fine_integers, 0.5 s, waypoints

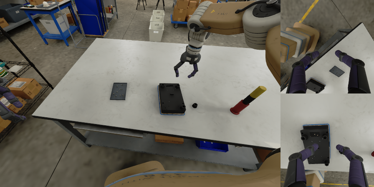R 513 -386 146, 0 0 -100, -36 -93 0, 50, tips 0 -33 146, 0 33 147. L 369 292 277, 0 0 -100, 90 43 0, 44, tips 0 30 146, 0 -30 146. Base. Head -15 50. Camera 98 -18 579, 62 -17 -77, -26 -97 0
51256,-38600,14595,-30848,5752,32,4953,0,-3327,14601,0,3286,14673,36948,29170,27703,-16685,-26580,-33,4392,0,3024,14600,0,-3028,14640,0,0,0,-2612,8735

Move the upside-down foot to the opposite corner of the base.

51345,-38768,14450,-30839,5749,26,5034,0,-3296,14604,0,3324,14677,37047,28990,27715,-16669,-26548,-75,4391,0,3109,14591,0,-3030,14616,-171,36,189,-2594,8735
